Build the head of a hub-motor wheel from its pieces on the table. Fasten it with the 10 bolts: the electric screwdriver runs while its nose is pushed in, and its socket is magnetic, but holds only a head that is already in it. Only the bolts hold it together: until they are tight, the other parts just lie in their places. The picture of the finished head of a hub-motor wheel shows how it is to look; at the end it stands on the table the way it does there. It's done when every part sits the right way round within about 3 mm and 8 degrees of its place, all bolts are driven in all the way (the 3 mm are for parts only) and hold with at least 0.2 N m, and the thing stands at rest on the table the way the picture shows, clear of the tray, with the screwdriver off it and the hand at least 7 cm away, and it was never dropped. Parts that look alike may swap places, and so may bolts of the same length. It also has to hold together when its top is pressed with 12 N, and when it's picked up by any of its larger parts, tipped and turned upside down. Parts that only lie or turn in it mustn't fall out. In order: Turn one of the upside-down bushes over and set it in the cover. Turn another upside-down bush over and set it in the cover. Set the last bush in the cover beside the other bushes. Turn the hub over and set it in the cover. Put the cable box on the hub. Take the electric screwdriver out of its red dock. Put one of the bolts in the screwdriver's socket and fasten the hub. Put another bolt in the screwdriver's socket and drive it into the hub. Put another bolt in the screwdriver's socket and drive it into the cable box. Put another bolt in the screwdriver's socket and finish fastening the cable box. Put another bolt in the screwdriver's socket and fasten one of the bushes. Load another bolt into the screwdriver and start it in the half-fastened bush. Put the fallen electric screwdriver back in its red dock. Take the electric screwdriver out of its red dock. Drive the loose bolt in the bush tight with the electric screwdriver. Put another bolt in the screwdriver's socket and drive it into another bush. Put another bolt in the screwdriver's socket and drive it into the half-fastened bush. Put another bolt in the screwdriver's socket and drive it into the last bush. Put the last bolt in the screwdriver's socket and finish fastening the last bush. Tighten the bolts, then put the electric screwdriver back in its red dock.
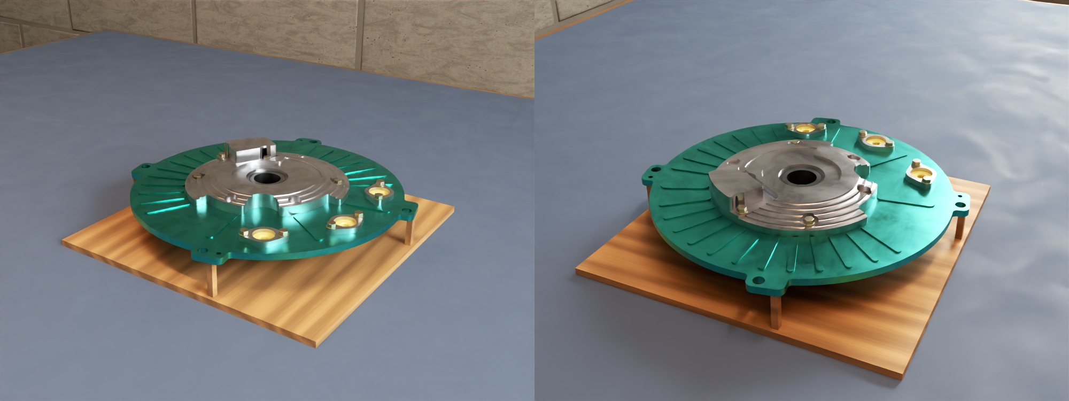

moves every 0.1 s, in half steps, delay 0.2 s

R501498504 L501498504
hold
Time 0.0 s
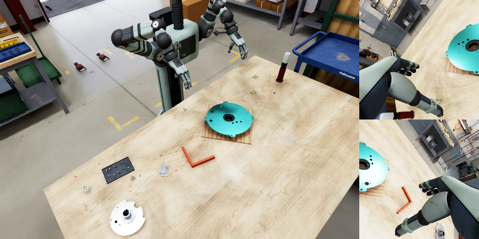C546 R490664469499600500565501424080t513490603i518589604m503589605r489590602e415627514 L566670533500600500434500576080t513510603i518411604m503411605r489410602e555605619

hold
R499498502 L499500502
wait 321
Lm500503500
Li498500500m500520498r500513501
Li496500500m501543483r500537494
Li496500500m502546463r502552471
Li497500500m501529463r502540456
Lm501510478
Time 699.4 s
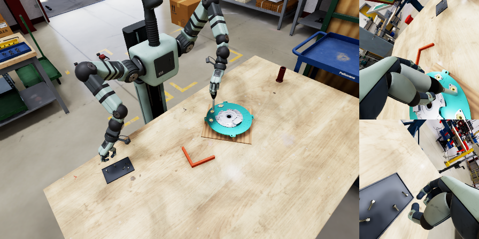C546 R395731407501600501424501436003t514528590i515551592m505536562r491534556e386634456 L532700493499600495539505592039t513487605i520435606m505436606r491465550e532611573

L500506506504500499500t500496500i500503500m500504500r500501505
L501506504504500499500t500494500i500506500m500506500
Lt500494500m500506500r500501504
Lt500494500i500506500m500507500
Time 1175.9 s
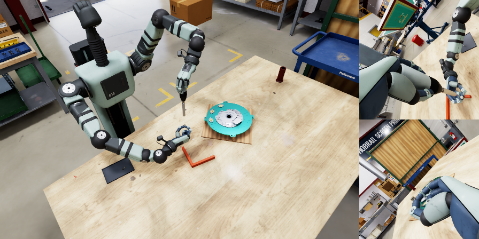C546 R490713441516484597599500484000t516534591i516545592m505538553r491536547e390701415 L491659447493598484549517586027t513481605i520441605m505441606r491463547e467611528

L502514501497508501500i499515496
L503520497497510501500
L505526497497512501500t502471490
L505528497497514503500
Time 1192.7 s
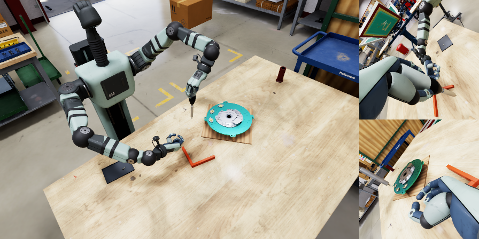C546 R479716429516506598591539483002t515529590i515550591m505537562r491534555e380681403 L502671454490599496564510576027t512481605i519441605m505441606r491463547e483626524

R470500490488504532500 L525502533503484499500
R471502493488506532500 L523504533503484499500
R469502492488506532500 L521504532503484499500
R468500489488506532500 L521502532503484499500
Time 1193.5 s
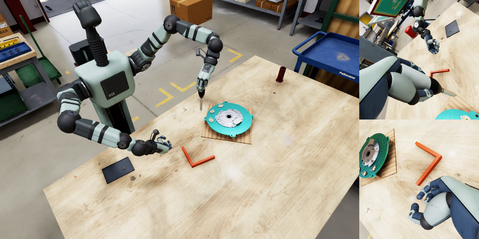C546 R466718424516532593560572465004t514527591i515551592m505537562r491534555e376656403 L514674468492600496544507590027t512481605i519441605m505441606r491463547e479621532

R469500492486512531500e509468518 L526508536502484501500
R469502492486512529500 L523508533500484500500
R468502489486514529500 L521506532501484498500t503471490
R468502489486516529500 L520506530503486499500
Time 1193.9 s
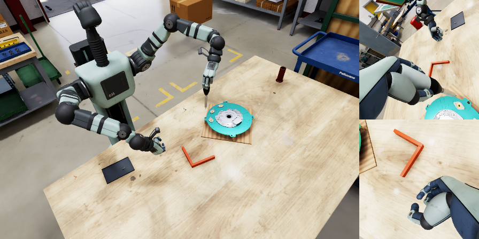C546 R459719422515545588537580453004t514527591i515551592m505537562r491534555e376647406 L521676475493600496532506594027t512481605i519441605m505441606r491463547e479620536

R468504489487516527500 L517508531503486499500
R469506492489516528500 L521510532501484498500
R471506493487518527500 L522510530501484498500
R471504491487518527500 L522510530503484499500
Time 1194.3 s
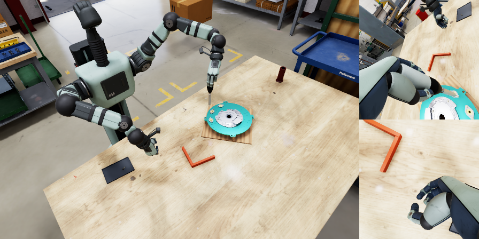C546 R453721419515556581513580442004t514527591i515551592m505537562r491534555e378641411 L526678482494600496521505598027t512481605i519441605m505441606r491463547e478620538

R470504488487520527500 L521510532503484499500
R470504490485520527500 L519512531501486498500
R469504492486520525500 L518514529501486498500
R470504495488522523500 L519516527500486500500
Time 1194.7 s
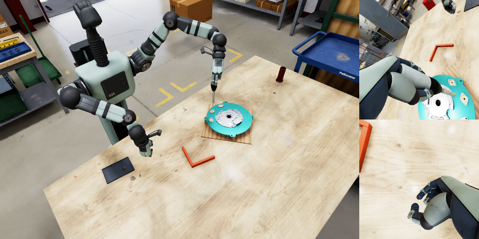C546 R446723416513568572485573433004t514527591i515551592m505537562r491534555e383636417 L532682490495600496508504600027t512481605i519441605m505441606r491463547e478619541

R468506494488522523500 L519518525502486501500
R469506492486522523500 L519520525503486499500
R470504490484524522500 L516524522501488498500
R469504492484526522500 L511526518501490498500
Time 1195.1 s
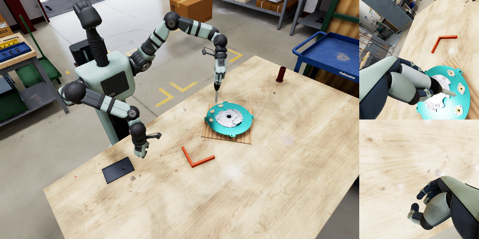C546 R440724414511577562461561431004t514527591i515551592m505537562r491534555e387634422 L537687496496600497497503600027t512481605i519441605m505441606r491463547e479621542

R468504494487524521500 L508524515501492498500
R470506495487524519500 L505518510500494500500
R471510493486526518500 L502514507500496500500
R470510495484528518500 L501508504
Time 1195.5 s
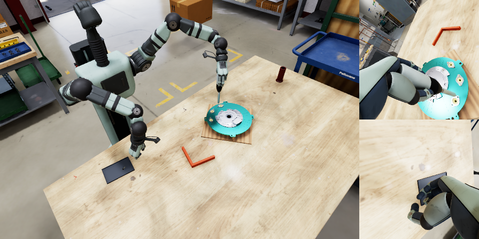C546 R434726412510584553442548434004t514527591i515551592m505537562r491534555e390634424 L540692499497600497491503600027t512481605i519441605m505441606r491463547e480622541

R470508495484528516500 L497504503
R469508492486526517500
R469508492487526515500 Lt502471489
R470508496485528514500 L498494499
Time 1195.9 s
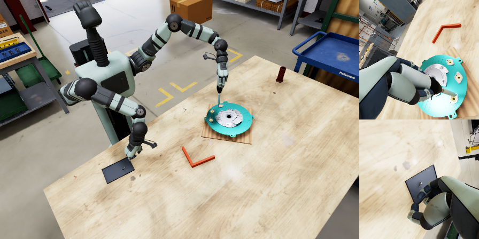C546 R428728410508591540423531444004t514527591i515551592m505537562r491534555e394635427 L541695500496600497490503599027t512481605i519441605m505441606r491463547e481623541

R468508496485530514500
R468510494486530512500
R469512492484528510500e512512502
R469514492484528510500
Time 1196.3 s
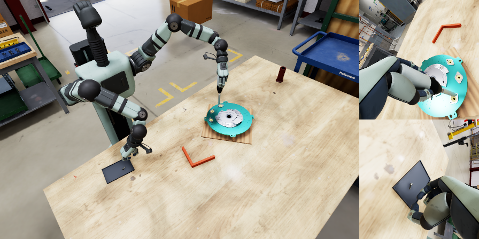C546 R422730408505596529410517460004t514527591i515551592m505537562r491534555e396638427 L541695500497600497490503599027t512481605i519441605m505441606r491463547e481623541

R470514495484530510500 Li498515495
R470516495482530509500e508516496 L496496501
R471520493483530507500e507512498
R471522493485530506500
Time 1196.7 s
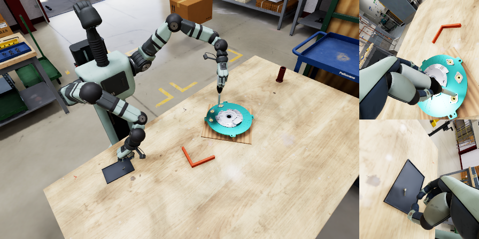C546 R416734406503599516402506480004t514527591i515551592m505537562r491534555e397640426 L541695500497600497490503599027t512481605i519441605m505441606r491463547e481623541

R472524495486526504500
R476526496488522505500
R482524498491516503500
R488518498494510500500
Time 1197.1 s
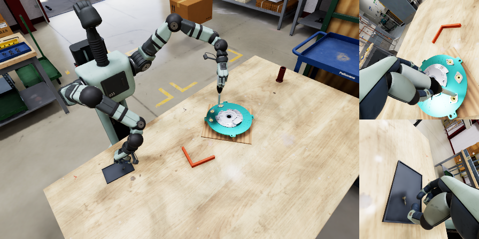C546 R410740404500600503400500502004t514527591i515551592m505537562r491534555e397644423 L541695500497600497490503599027t512481605i519441605m505441606r491463547e481623541

R492512499498506499500
hold
hold
hold
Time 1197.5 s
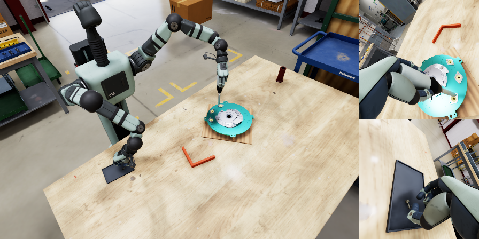C546 R408743403500600500400500508004t514527591i515551592m505537562r491534555e396647421 L541695500497600497490503599027t512481605i519441605m505441606r491463547e481623541

hold
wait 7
Li499514496
hold
hold
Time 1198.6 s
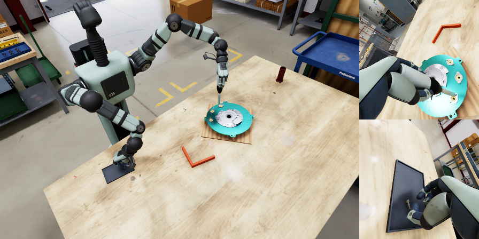C546 R408743403500600500400500508004t514527591i515551592m505537562r491534555e396647421 L541695500497600497490503599027t512481605i519441605m505441606r491463547e481623541

hold
hold
hold
hold
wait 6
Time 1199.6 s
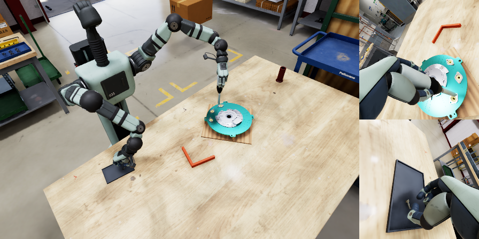C546 R408743403500600500400500508004t514527591i515551592m505537562r491534555e396647421 L541695500497600497490503599027t512481605i520441605m505441606r491463547e481623541

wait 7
Li498515495
hold
hold
hold
L494496498
L494498498
hold
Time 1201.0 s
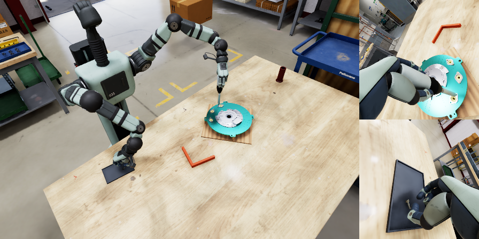C546 R408743403500600500400500508004t514527591i515551592m505537562r491534555e396647421 L541695500497600497490503599027t512481605i520441605m505441606r491463547e481623541

hold
R497498501498500499500 L496496501
hold
hold
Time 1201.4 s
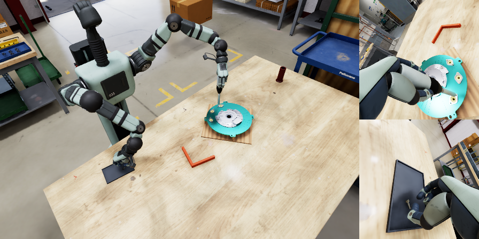C546 R408743403500600500400500508004t514527591i515551592m505537562r491534555e396647421 L540695500497600497490503599027t512481605i520441605m505441606r491463547e481622541

R496500499
hold
hold
hold
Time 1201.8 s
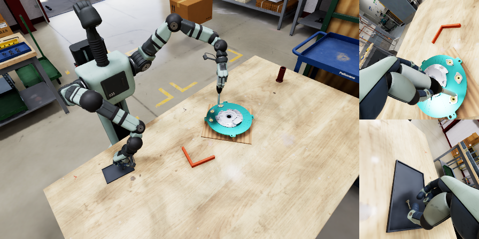C546 R408742403500600499400500508004t514527591i515551592m505537562r491534555e396647421 L540695500497600497490503599027t512481605i520441605m505441606r491463547e481622541

hold
hold
hold
hold
hold
hold
hold
Lt503471490
hold
hold
hold
Lt503471489
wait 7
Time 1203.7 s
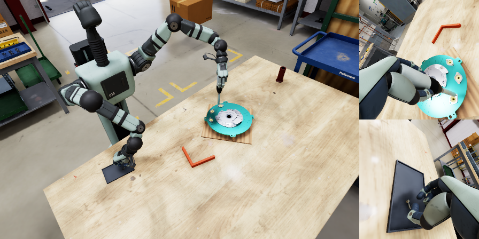C546 R408743403500600499400500508004t514527591i515551592m505537562r491534555e396647421 L540695500497600497490503599027t512481605i520441605m505441606r491463547e481622541

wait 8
L496496499
hold
hold
hold
L498498499
L498500499
L496500501
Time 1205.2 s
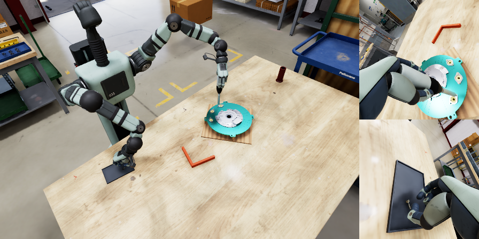C546 R408743403500600499400500508004t514527591i515551592m505537562r491534555e396647421 L540695499497600497490503599027t512481605i520441605m505441606r491463547e481623541

hold
L494496500
Li497515495
hold
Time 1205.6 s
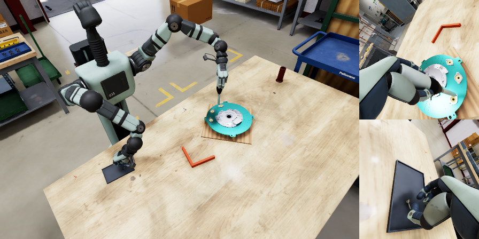C546 R409743403500600499400500508004t514527591i515551592m505537562r491534555e396647421 L540696499497600497490503599027t512481605i520441605m505441606r491463547e481623541

hold
Li499515496
hold
hold
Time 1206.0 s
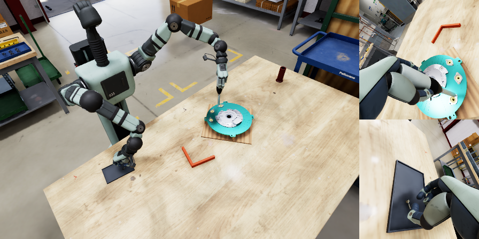C546 R408743403500600499400500508004t514527591i515551592m505537562r491534555e396647421 L540696499497600497490503599027t513481605i518441605m505441606r491463547e481622541

Li498515495
hold
hold
hold
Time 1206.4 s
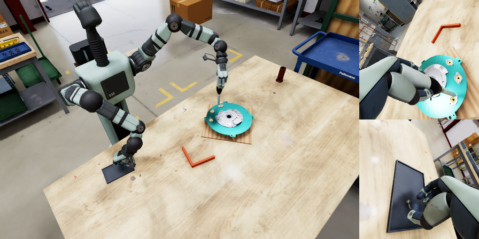C546 R408743403500600499400500508004t514527591i515551592m505537562r491534555e396647421 L540696499497600497490503599027t513481605i519441605m505441606r491463547e481622541

hold
hold
hold
hold
hold
Lt502471490
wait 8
Lt501471489
hold
hold
Li499514496
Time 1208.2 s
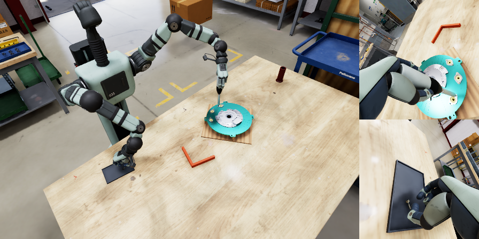C546 R408743403500600499400500508004t514527591i515551592m505537562r491534555e396647421 L540696499497600497490503599027t512481605i519441605m505441606r491463547e481622541

hold
hold
hold
hold
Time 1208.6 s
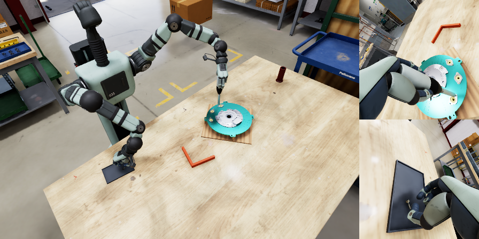C546 R408743403500600499400500508004t514527591i515551592m505537562r491534555e396647421 L540696499497600497490503599027t512481605i519441605m505441606r491463547e481622541

Lt503471490
hold
hold
hold
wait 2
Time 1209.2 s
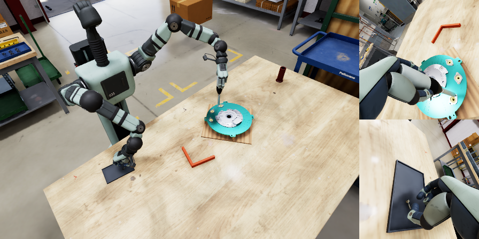C546 R408743403500600499400500508004t514527591i515551592m505537562r491534555e396647421 L540696499497600497490503599027t512481605i519441605m505441606r491463547e481622541

hold
L497498501
hold
L497498501
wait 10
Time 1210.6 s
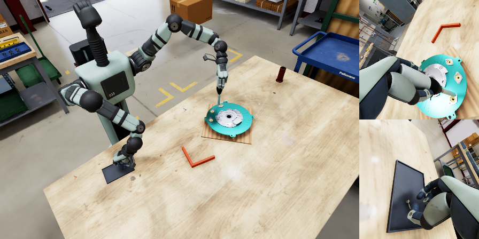C546 R408743403500600499400500508004t514527591i515551592m505537562r491534555e396647421 L540696499497600497490503599027t512481605i519441605m505441606r491463547e482623541

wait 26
L496498501
L496502501
L496504501
L496502499
L496500499
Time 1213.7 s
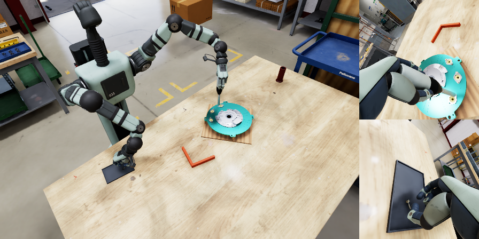C546 R408743403500600499400500508004t514527591i515551592m505537562r491534555e396647421 L540697499497600497490503599027t512481605i519441605m505441606r491463547e482623540

L496498501t503471489
hold
hold
hold
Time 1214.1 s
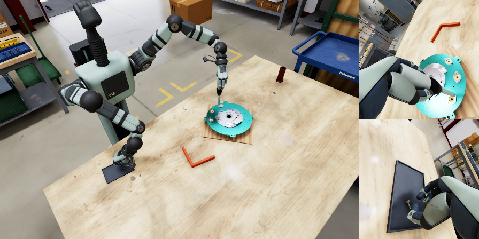C546 R408743403500600499400500508004t514527591i515551592m505537562r491534555e396647421 L540698499497600497490503599027t512481605i519441605m505441606r491463547e482623540

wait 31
L496498501t502476493i498512497m501512496
L496502501t502481494i499509497m501510496
L496506499t501484496i499508498m501509497
L496510501t501486496i499507498m500508497
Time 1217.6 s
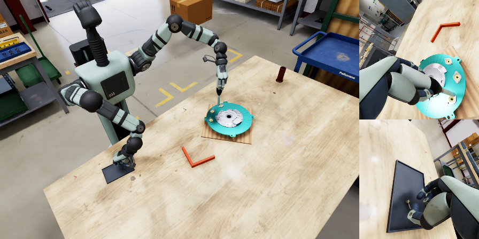C546 R408743403500600499400500508004t514527591i515551592m505537562r491534555e396647421 L540698499497600497490503599027t512481605i519441605m505441606r491463547e482623540

L497510501t501487497i499505499m500507498
Lt501488498m500506498
Lt500489498i499504499
Lt500489498
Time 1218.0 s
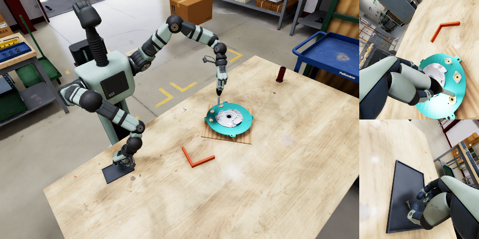C546 R408743403500600499400500508004t514527591i515551592m505537562r491534555e397647421 L540699499497600496490503599028t513482604i519441605m506441606r491463547e482624540

Lt500490498m500505498
hold
L497506503i500503500
Lm500505499
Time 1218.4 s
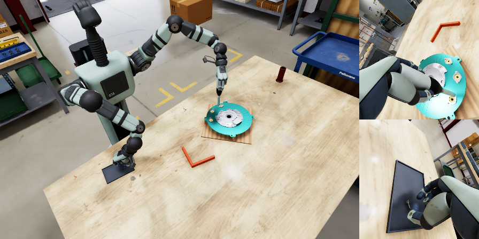C546 R408743403500600499400500508004t514527591i515551592m505537562r491534555e397647421 L540699499497600496490503599028t512482605i519440605m506441605r491463547e483624540

hold
L496506501t501486497i499506499m500508498r500501501
L496508501t502475493i498511497m499513496
Lt503468488i498515495m499516493
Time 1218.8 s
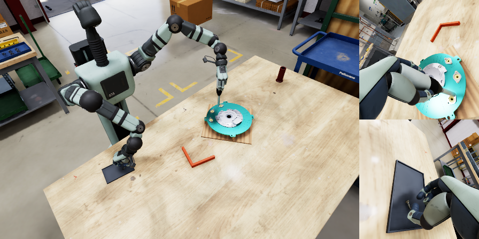C546 R408743403500600499400500508004t514527591i515551592m505537562r491534555e397647421 L540699499497600496490503599029t513482604i520440605m506441605r491464547e483624540

Lt503468488
Lt503468488i499515496m500516494r500499500
L497508503
Li498515496
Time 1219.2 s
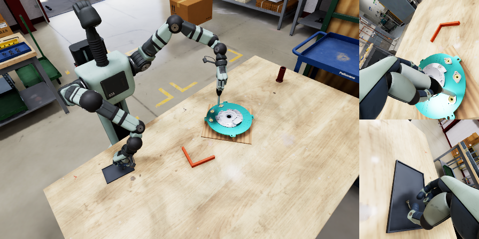C546 R408743403500600499400500508004t514527591i515551592m505537562r491534555e397647421 L540700499497600496490503599027t513481605i519441605m505442605r492464548e483624540

Lr500500499
L496508501
hold
hold
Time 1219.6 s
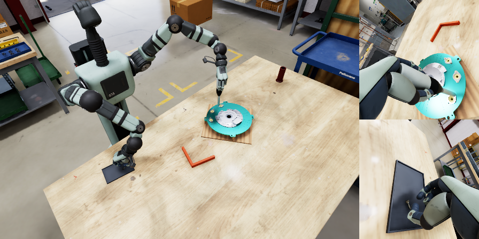C546 R408743403500600499400500508004t514527591i515551592m505537562r491534555e397647421 L540700499497600496490503599027t513481605i520441605m506441605r492464547e483624540

L497508503
hold
hold
L496508501t504468487
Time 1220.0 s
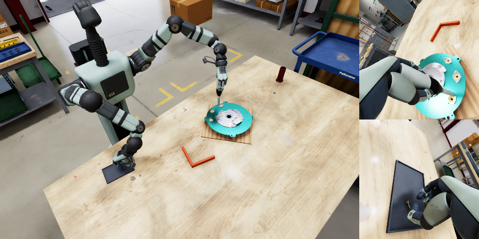C546 R408743403500600499400500508004t514527591i515551592m505537562r491534555e397647421 L540700499497600496490503599027t513481605i520441605m506441605r492464547e483624540

hold
L497508503
L497508503
hold
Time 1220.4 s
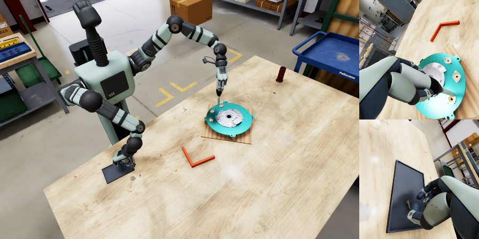C546 R408742403500600499400500508004t514527591i515551592m505537562r491534555e397647421 L540700499497600497490503599027t513481604i520441605m506441605r492464547e483624539

L496508501
hold
L495510503
hold
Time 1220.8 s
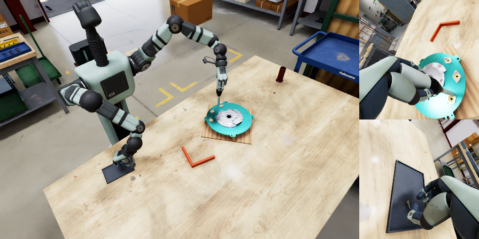C546 R408742403500600499400500508004t514527591i515551592m505537562r491534555e397647421 L540700499498600497490503599027t513481604i520441605m506441605r492464547e483624539

hold
hold
hold
hold
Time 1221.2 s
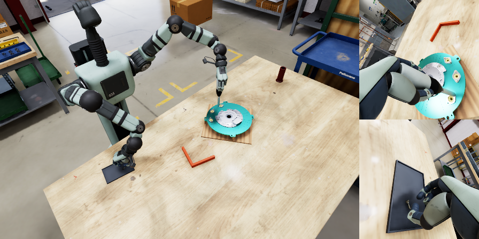C546 R408742403500600499400500508004t514527591i515551592m505537562r491534555e397647421 L540701499498600496490503599027t513481604i520441605m506441605r492464547e483624539

hold
hold
L496508501t494468488i499516495
L493510502501500503500t488469488m500512495
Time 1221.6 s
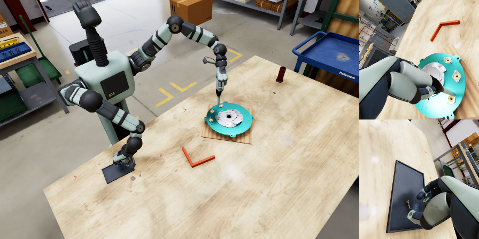C546 R408743403500600499400500508004t514527591i515551592m505537562r491534555e397647421 L541701499498600496490503599025t523480604i519440605m505444605r492464547e483624539

Lt486469488
Lt493468487m499515493
L497508501t499468487
Lt503469488i498514496m499517493
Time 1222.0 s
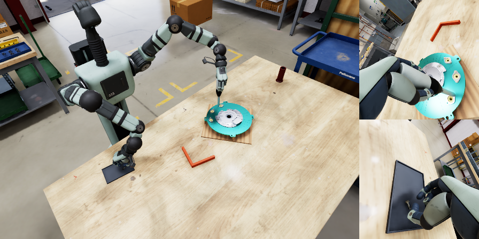C546 R408742403500600499400501508004t514527591i515551592m505537562r491534555e397647421 L540701499497600496489503599026t510480604i520441605m506441606r492464547e483624539

hold
Lt504468488
hold
hold
